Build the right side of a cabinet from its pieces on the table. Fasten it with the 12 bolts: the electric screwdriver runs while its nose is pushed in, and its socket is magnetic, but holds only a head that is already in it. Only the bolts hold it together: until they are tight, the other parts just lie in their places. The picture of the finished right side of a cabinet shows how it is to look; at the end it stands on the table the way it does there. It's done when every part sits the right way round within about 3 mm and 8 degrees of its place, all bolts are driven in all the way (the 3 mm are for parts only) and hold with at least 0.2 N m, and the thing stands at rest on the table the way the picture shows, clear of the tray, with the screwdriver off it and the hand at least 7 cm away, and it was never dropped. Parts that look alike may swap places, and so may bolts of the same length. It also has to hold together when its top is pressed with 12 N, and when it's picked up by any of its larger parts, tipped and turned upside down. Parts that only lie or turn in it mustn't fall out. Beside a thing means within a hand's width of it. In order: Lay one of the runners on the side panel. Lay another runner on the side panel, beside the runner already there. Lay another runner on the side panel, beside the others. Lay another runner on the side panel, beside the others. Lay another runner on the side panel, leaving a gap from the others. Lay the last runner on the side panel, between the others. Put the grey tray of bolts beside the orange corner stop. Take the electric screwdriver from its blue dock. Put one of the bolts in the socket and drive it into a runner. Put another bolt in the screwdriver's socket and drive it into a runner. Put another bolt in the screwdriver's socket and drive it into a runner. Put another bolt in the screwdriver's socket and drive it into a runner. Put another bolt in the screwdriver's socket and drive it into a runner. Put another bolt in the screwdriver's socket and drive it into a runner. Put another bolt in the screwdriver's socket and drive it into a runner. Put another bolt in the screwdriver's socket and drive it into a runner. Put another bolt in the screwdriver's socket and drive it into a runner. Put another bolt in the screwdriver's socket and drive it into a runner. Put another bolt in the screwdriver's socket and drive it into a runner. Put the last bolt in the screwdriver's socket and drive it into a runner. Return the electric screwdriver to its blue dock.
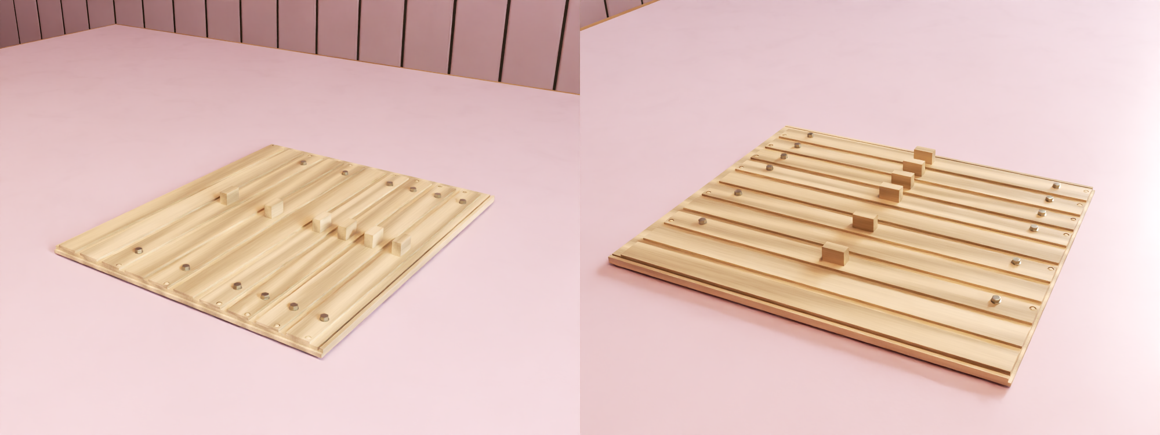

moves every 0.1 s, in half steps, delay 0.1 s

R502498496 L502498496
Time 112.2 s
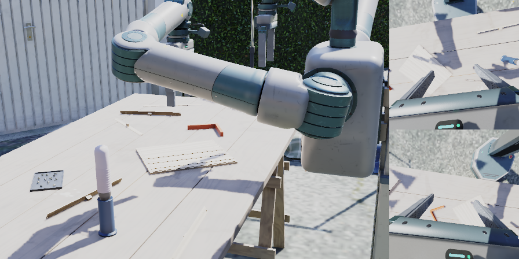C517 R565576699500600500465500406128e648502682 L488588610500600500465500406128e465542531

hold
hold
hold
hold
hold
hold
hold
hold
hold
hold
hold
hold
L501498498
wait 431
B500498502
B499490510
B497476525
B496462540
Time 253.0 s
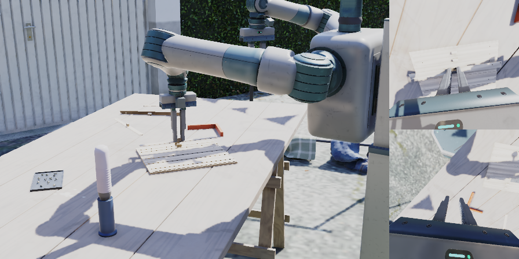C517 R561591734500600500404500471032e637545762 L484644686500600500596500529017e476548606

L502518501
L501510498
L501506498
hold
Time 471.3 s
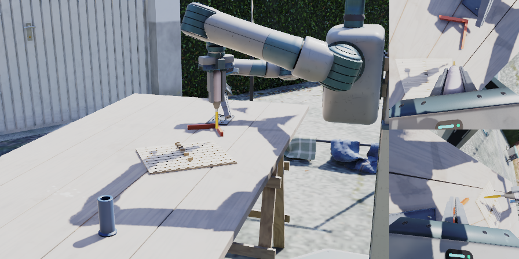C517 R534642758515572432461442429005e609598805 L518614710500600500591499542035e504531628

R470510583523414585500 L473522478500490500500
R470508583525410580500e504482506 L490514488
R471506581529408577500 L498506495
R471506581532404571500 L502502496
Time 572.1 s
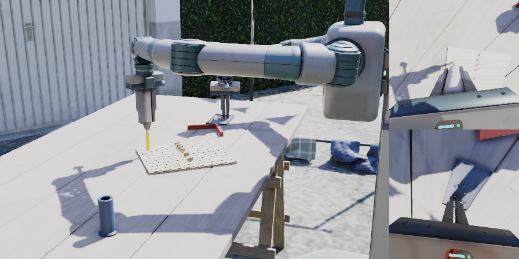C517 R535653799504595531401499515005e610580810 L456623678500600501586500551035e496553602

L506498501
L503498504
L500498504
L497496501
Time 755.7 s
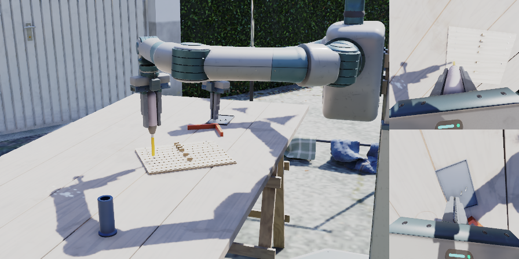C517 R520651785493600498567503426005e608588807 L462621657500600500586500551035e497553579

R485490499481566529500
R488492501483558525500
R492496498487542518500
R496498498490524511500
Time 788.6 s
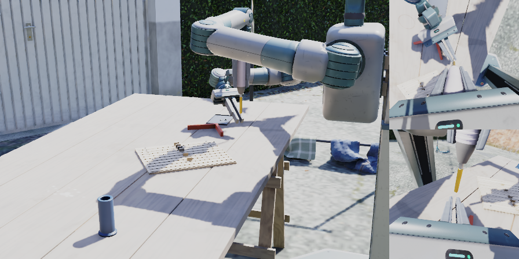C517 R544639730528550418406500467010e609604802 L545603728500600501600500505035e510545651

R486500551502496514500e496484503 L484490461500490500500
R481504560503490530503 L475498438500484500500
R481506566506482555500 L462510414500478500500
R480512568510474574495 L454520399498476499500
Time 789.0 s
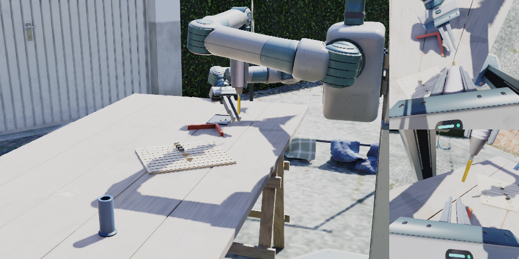C517 R542639739525554419407490464013e609602803 L542602721500600501599500511035e508544646

R483512570514468589500 L449528392498472499500
R485512571520462595500 L447532391498472499500
R484512572524456595500 L446534388500472500500
R481510573529452595500 L446532388500472500500
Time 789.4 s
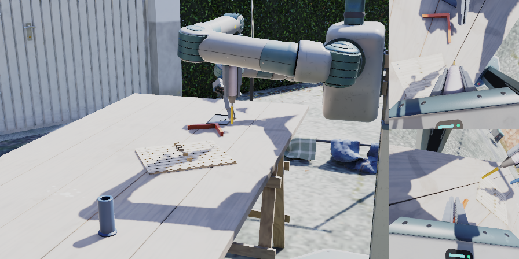C517 R538642751508568427431451446006e616600806 L533608704500600501596500527035e500547628

R481510573535448591500 L449528387500472500500
R483510574540446587500e558482518 L454526390498472499500
R484508572544444582500 L459526399498474499500
R485506575549442578500 L463526412498478499500
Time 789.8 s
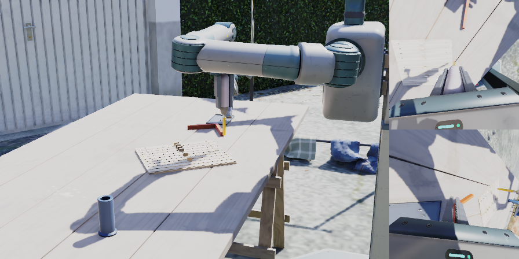C517 R535644764488580442482441422006e626598810 L525613685500600501591499542035e496552607

R485506575555438574500 L473526437500484500500
R486506573557438569500 L482522460499490502500
R485508566557442560500 L492516480
R488510556551452550500 L497510492
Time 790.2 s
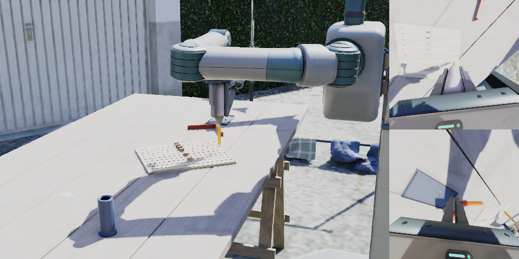C517 R532646776469586460533470410006e636595812 L520618675500600501587499550035e496555594

R491512540539464535500 L501506498
R495514524525478521500 L501504498
R499512511513490511500
R501510503
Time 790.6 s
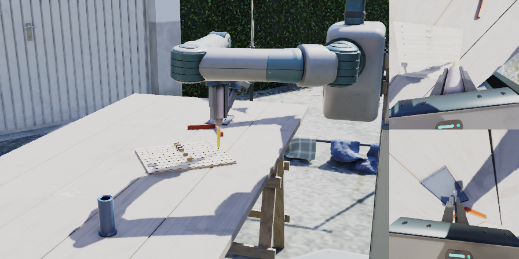C517 R530648784459586471554498416006e642594813 L520620675500600500586500550035e496557594

R503506499
hold
hold
hold
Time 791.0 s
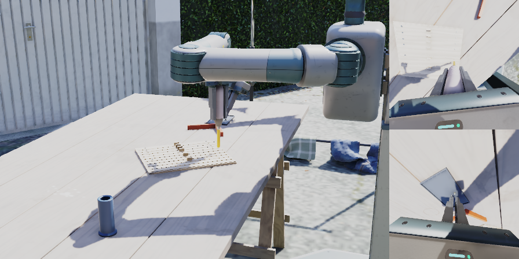C517 R531650784458586472555500416006e643594813 L520620675500600500586500550035e496557593

hold
R501498498
hold
hold
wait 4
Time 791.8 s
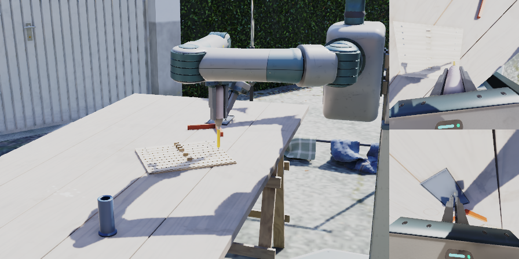C517 R530650784458586472555500416006e643594813 L520620675500600500586500550035e496557593

hold
hold
hold
hold
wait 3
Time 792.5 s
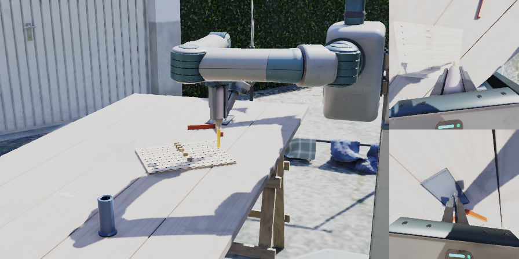C517 R530650784458586472555500416006e643594813 L520620675500600500586500550035e496557593

hold
hold
hold
hold
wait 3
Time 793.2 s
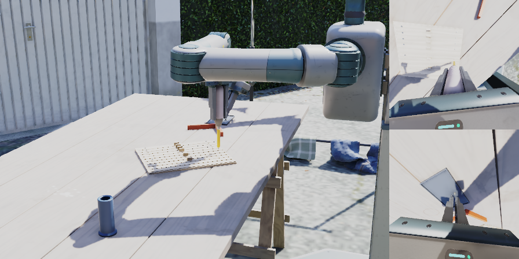C517 R530650784458586472555500416006e643594813 L520620675500600500586500550035e496557593

hold
hold
hold
hold
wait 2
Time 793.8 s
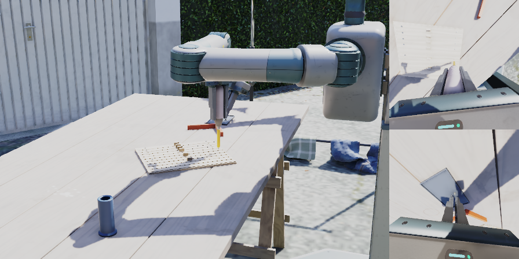C517 R530650784458586472555500416006e643594813 L520620675500600500586500550035e496557593

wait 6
R502500496 L500498500
R502502496 L499500502
R502506496 L496504504
R501508498 L495508506
R501508498 L495510506
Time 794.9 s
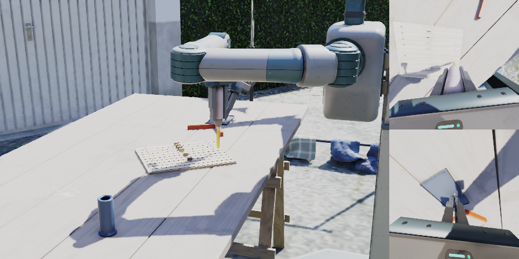C517 R531650784458586472555500416006e644594813 L520621675500600500586500550035e495557594

R501508498 L496510503
R503506499 L499506502
R503504499 L500504500
hold
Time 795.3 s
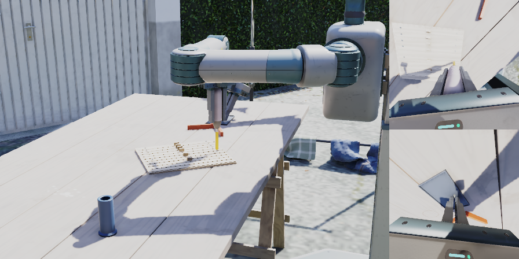C517 R531652784458586472555499416006e644595812 L519623676500600500586500550035e495559595

R501500498
hold
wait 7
L500498496
L501496494e500494496
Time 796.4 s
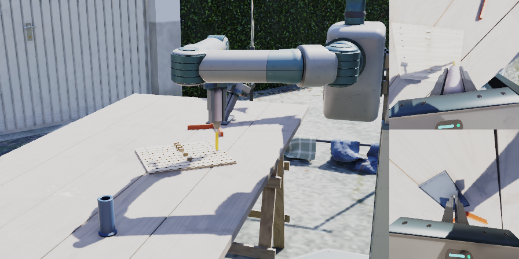C517 R531652784458586472555500416006e644595812 L519623676500600500586500550035e495559595

L503496495
L506496496
L507498499
L505498503
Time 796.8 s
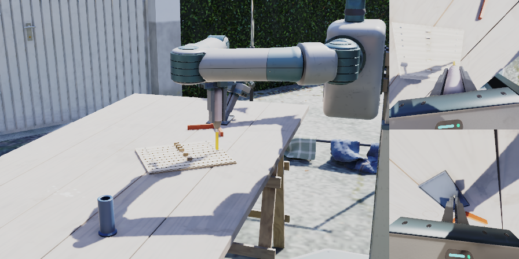C517 R531652784458586472555500416006e644594812 L519623676500600500586500551035e495558595

L500498504
L498498504
L496498500
L496498496
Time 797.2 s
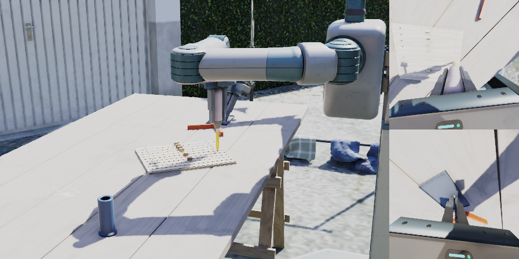C517 R531652784458586472555500416006e644594812 L519623677500600500586500550035e495558596

L497498492
L500498491
L504498493
L506498496
